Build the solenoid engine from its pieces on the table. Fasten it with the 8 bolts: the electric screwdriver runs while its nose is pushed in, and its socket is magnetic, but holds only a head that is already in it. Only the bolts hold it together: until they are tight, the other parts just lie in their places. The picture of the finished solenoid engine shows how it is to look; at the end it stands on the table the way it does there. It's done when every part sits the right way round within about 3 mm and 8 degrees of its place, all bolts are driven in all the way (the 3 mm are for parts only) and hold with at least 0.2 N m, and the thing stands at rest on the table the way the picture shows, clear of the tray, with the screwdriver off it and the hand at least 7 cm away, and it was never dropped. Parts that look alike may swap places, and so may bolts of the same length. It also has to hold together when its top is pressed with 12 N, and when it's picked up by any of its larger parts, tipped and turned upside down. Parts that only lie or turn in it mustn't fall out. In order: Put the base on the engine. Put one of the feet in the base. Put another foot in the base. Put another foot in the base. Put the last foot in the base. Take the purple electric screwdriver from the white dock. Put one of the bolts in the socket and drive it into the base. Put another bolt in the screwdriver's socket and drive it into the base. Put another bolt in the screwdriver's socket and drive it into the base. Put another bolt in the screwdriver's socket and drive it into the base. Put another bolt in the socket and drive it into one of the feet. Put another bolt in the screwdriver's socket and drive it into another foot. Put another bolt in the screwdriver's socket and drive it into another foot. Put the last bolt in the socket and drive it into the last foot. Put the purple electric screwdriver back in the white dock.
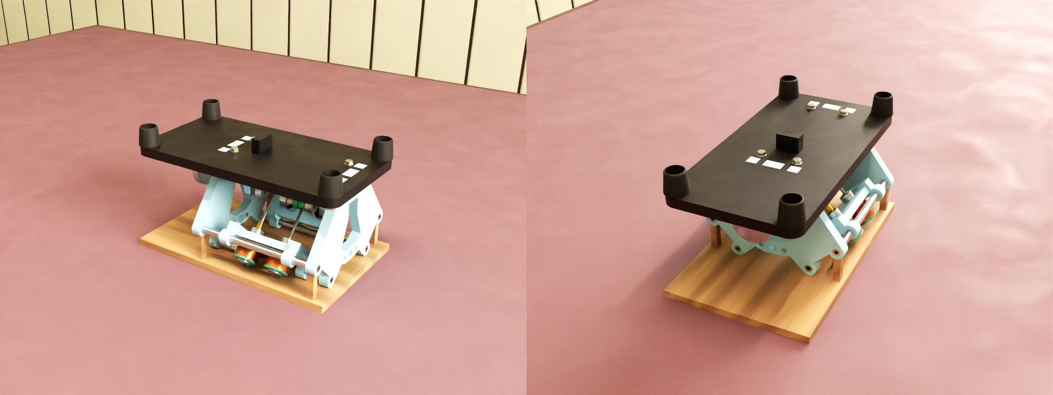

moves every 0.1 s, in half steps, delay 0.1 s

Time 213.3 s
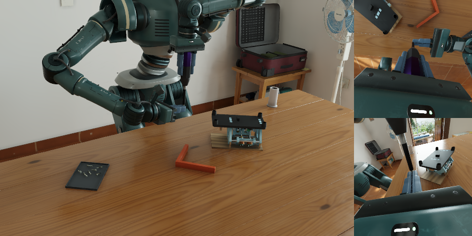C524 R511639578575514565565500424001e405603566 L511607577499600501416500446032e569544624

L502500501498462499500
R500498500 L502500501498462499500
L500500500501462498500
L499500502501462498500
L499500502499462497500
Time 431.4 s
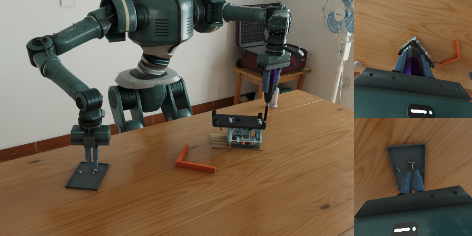C524 R441665516500600501600500505008e393591570 L583617570500600500418500443032e600566644

hold
L500498500
hold
hold
hold
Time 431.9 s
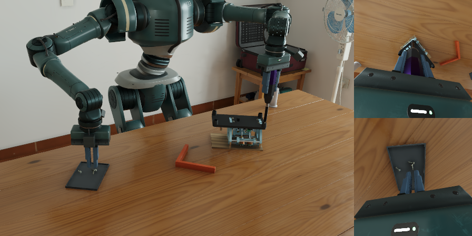C524 R441665516500600501600500505008e393591570 L583618570500600500418499443032e600567644

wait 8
L497498501
hold
L496498503
L496498503
L497498501
hold
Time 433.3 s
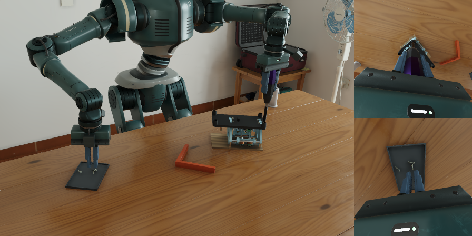C524 R441665516500600501600500505008e393591570 L583618571500600500418500443032e600567644

L500498500
L503498499
hold
hold
L502500501
hold
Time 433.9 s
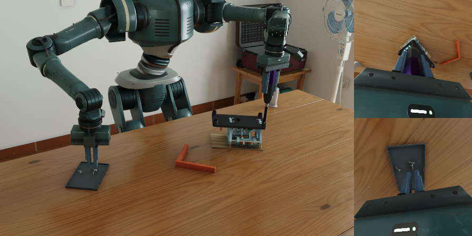C524 R441665516500600501600500505008e393591570 L583618570500600500418499443032e600567644

hold
hold
L500500500
L500504500
L498508499
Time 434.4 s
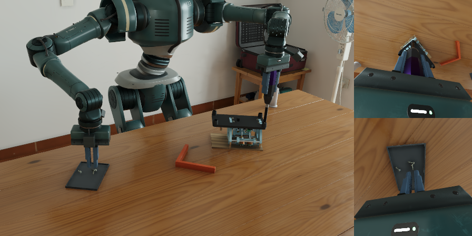C524 R441665516500600501600500505008e393591570 L583618571500600500418500443032e600567644

L497510501
L499508502
L500498500
L500498500
hold
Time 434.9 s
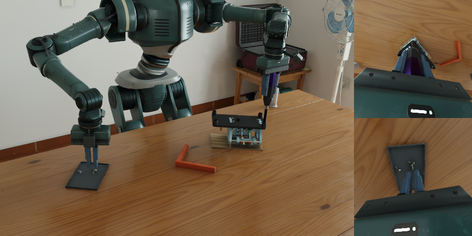C524 R441665516500600501600500505008e393591570 L583620570500600500418499443032e600568644

hold
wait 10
L501500503
hold
L502500501
L501500498
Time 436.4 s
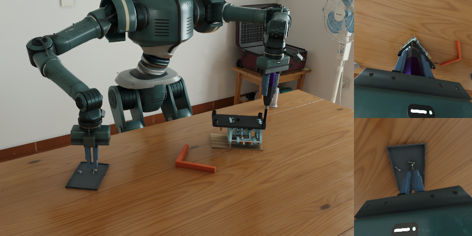C524 R441665516500600501600500505008e393591570 L583620571499600499418499443032e600568644

L499500497
L498500499
hold
L502502501
hold
